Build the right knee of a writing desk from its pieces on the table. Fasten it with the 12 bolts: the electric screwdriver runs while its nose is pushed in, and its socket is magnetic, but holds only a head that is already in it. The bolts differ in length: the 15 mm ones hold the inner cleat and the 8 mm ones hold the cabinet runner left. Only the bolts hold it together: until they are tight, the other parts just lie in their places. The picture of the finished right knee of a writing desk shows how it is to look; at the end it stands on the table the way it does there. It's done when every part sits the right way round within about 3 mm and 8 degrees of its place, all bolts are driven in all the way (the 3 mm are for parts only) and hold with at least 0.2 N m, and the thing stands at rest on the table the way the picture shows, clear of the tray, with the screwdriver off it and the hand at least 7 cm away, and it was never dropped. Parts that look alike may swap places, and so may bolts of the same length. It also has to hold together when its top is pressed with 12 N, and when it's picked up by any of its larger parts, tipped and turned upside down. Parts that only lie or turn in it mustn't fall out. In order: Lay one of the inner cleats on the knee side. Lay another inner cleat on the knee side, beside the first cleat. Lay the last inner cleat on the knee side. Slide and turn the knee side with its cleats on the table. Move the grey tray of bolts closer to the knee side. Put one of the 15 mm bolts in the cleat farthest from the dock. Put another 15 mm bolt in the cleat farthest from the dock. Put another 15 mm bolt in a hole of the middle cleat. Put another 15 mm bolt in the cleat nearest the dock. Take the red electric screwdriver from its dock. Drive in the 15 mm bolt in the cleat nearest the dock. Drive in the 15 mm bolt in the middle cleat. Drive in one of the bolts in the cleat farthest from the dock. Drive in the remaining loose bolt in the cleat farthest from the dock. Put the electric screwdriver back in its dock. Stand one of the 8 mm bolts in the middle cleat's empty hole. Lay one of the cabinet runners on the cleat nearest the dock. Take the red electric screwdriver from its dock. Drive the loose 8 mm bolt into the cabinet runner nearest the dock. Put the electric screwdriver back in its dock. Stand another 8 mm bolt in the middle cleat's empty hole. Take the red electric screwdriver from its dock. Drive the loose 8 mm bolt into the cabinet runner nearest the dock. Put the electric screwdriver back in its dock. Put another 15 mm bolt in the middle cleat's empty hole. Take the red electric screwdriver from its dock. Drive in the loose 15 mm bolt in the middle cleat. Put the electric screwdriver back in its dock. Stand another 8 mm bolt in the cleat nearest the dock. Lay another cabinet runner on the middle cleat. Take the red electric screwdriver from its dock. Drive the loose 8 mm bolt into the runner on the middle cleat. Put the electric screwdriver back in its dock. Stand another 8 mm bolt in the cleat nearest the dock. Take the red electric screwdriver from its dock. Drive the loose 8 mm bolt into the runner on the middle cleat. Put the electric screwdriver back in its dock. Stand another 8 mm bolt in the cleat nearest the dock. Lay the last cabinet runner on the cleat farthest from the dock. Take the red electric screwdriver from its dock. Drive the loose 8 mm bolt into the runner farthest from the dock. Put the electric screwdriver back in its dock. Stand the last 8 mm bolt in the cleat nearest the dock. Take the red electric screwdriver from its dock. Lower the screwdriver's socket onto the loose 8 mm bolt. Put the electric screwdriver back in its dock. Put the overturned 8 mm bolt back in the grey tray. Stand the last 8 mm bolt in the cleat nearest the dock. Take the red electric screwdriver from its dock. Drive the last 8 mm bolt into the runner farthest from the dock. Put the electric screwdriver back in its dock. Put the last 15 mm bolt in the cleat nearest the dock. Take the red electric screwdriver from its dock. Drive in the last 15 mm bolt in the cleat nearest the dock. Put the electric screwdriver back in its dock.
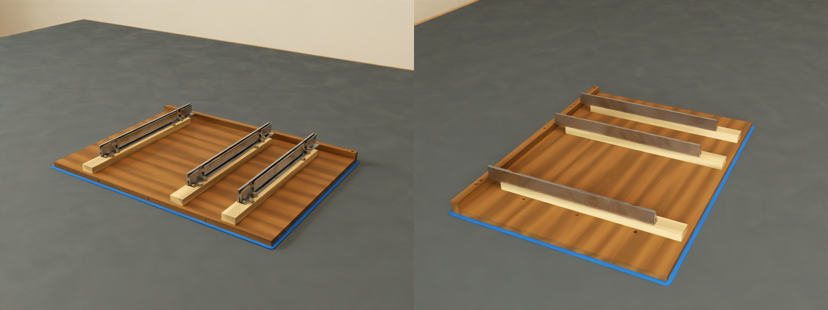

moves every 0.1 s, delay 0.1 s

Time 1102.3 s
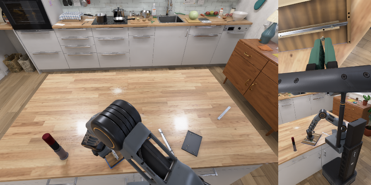C543 R456691334519597516562500422006e486573300

hold
hold
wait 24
R500501500
R500508500
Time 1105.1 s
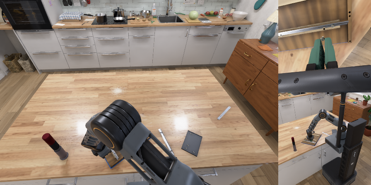C543 R456691334519597516562500422006e486573300

R501517501
R501521502
R502520502
R502515502
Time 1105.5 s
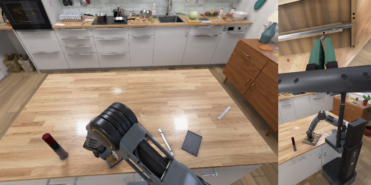C543 R456698335519597515562500422006e484577301

R501509501
R500504500
R500501500
hold
